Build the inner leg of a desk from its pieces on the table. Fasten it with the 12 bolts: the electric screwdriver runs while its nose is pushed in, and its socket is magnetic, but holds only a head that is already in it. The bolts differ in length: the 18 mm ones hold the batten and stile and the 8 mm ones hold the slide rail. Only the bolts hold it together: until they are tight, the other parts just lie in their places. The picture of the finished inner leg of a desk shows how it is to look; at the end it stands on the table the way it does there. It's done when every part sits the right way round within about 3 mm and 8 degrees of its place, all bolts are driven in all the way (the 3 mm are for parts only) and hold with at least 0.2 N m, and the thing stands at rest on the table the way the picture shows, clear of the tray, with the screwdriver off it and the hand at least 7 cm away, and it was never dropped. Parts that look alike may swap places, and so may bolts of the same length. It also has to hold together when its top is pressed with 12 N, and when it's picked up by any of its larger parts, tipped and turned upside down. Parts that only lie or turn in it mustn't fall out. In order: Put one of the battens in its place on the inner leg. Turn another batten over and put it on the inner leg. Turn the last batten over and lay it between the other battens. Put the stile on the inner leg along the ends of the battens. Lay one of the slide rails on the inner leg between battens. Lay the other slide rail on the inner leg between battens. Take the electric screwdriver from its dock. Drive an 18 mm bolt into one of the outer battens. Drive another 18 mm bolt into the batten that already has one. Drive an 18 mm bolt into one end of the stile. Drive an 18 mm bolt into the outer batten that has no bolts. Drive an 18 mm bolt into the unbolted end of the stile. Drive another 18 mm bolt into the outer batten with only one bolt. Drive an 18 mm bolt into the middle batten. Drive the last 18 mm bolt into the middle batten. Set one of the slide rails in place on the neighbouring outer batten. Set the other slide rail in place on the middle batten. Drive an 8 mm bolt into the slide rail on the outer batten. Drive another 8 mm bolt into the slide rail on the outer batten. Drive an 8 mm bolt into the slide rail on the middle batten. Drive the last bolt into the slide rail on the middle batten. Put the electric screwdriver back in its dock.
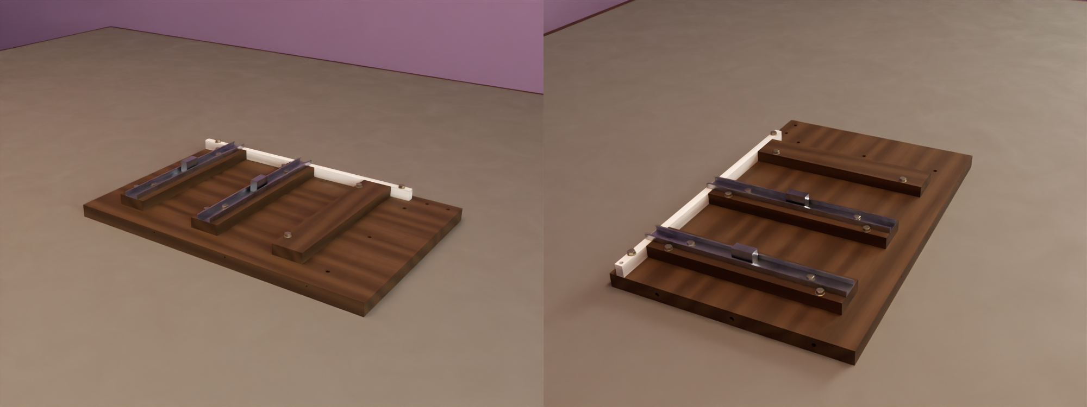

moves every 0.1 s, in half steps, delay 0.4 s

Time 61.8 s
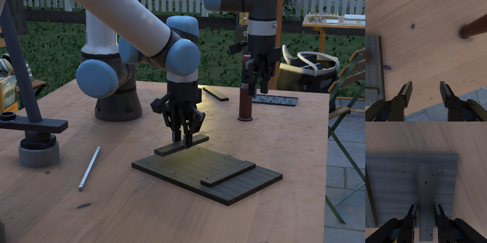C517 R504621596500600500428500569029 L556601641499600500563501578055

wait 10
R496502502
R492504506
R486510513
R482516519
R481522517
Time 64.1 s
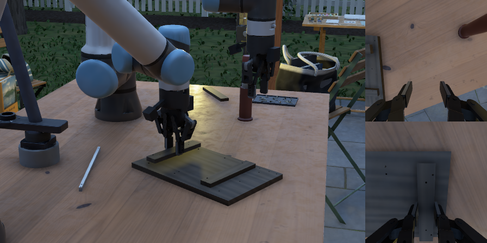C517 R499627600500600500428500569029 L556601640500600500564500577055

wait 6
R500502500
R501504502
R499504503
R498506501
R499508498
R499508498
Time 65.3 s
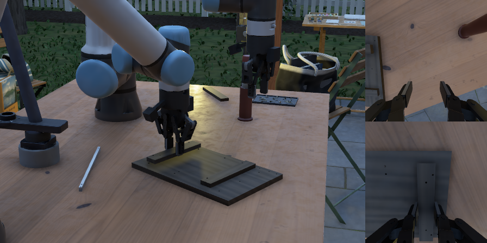C517 R499628600500600501428500569029 L556601640500600500564500577055

R500504500
hold
hold
hold
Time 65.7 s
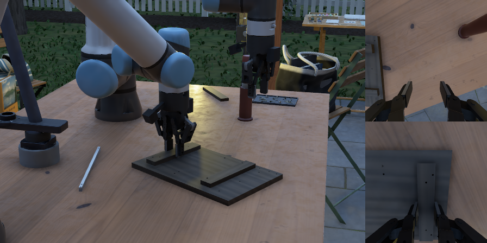C517 R499629600500600501428500569029 L556601640500600500564500577055

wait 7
R500504500500500500517
hold
hold
hold
hold
hold
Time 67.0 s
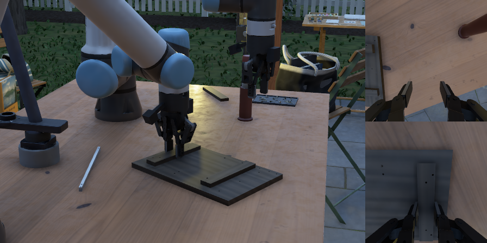C517 R499629600500600500428500569029 L556601640500600500564500577055

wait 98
R500498500 L501498502500500500530
R500494500 L501494506
R499484498 L498486516500506500500
R499470498 L494474533500512500500
R500458489 L491460550500518500500
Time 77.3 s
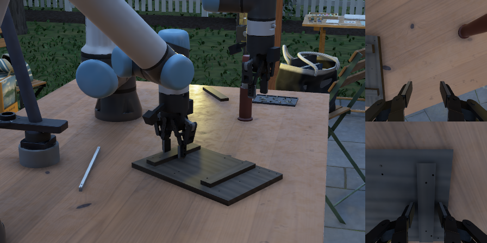C517 R499630600500600500428500569046 L556601640500600500564500577055

R498452475 L488446564500522500500
R494458455 L487440571502524499500
R491466432 L484434574503526501500
R489474413 L485434576501526502500
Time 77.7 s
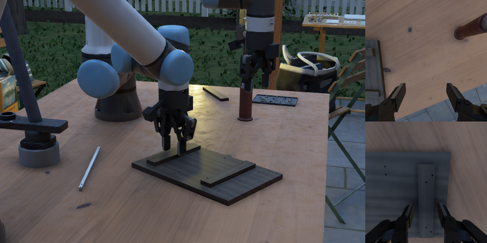C517 R499626600500600500428500569046 L555598644500600500567500574085

R486478406 L489434576501526502500
R485482404 L490438578503526501500
R486484402 L489438581503526501500
R488484401 L489448581501524502500
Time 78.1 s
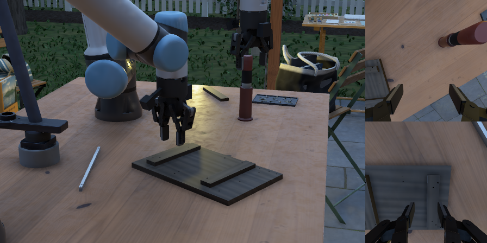C517 R498617590500600501428500569046 L552586659500600500579500561085

R489482403 L488468579501520502500
R489482403 L486496580503514501500
R490484404 L484526581503508501500
R488484405 L484546581
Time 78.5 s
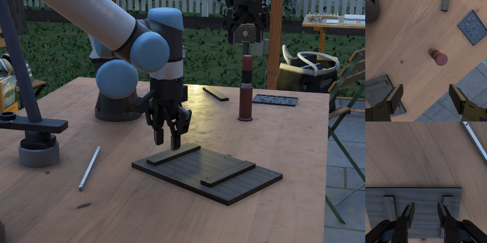C517 R495613569501600501428499569046 L549572676501600500590499544085

R488482401 L483554583
R488482401 L483558583
R488482401496500502500 L484558581
R488482401 L484560579
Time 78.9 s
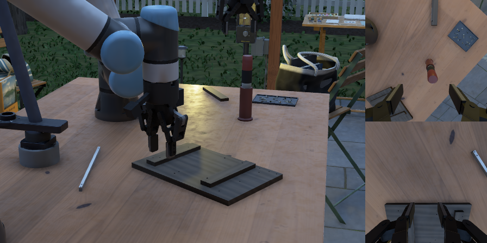C517 R493609548501600502428499569046 L546570693500600500594500534085

R488482401 L483560581
R487484410 L483560583
R489486429 L485560582
R492488447 L486560580
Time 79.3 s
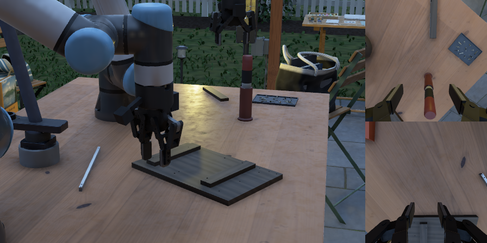C517 R490605527501600501428499569046 L543582711500600499594501534085

R497492467 L486562580
R499498483 L484562579
R499500494 L484560579
L484556574
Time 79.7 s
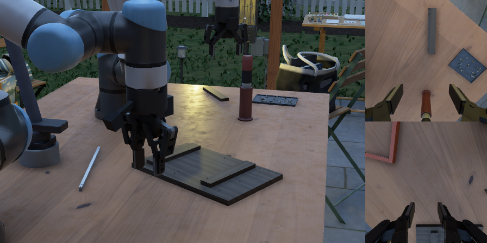C517 R487602508501600501428500569046 L539595728500600499594501534085

L488546564
L493534549
L497520529
L499510513
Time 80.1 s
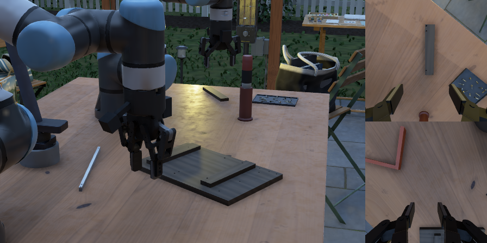C517 R487601503500600500428500569046 L536608745499600499594501534085

L500504504
hold
hold
L500500500
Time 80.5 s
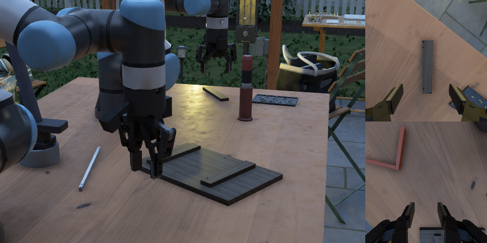C517 R487601503500600500428500569046 L534616756500600499594501534085

hold
hold
hold
hold
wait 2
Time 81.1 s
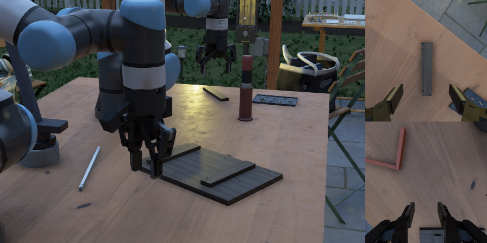C517 R487601503500600500428500569046 L534616757500600500594500534085

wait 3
L500500500500500500463
L501504497
L506512493
L507526482
L511540469
L512546467500502500500
L510546472
L506538484
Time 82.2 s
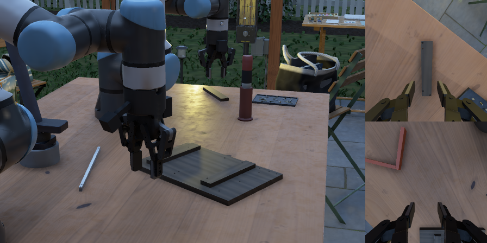C517 R487601503500600500428500569046 L534617756500600500594500534048

L502532495
L502524499
L500514500
L500506500
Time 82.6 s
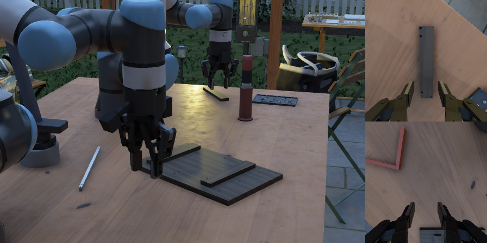C517 R487601503500600500428500569046 L537627750499600500594501533048

hold
hold
hold
hold
